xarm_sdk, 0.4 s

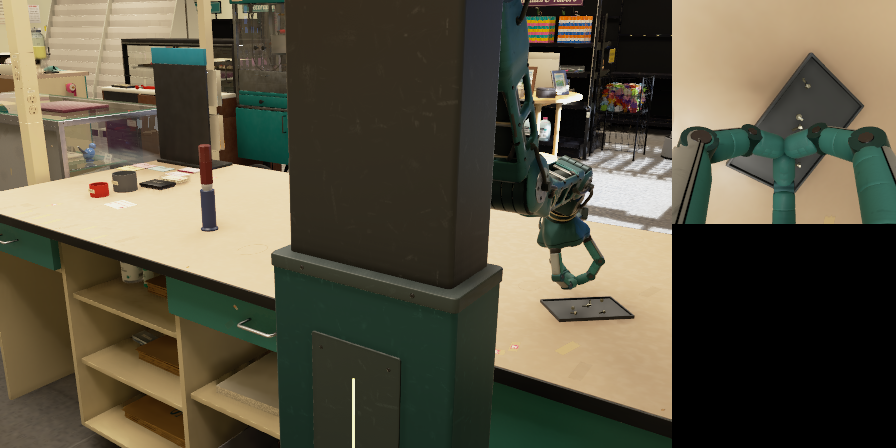R 572 -12 41, 12 -28 -95, -62 -77 15, 1, tips 0 -8 136, 8 4 136, -9 5 135. Base. Camera -713 -377 543, 77 57 -28, 60 -80 -1
arm.set_servo_cartesian([572.2, -12.1, 41.2, 171.2, -15.4, -36.7])
arm.set_gripper_position(8)
arm.move_thumb(0.0, -8.2, 135.8)
arm.move_index(7.7, 4.4, 135.5)
arm.move_middle(-8.5, 4.9, 135.5)
base.move(0.0, 0.0, 0.0)

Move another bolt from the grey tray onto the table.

arm.set_servo_cartesian([553.4, 10.1, 41.3, 156.4, -18.2, -4.7])
arm.set_gripper_position(0)
arm.move_thumb(0.0, -4.8, 133.9)
arm.move_index(4.7, 2.5, 133.2)
arm.move_middle(-4.5, 0.9, 132.5)
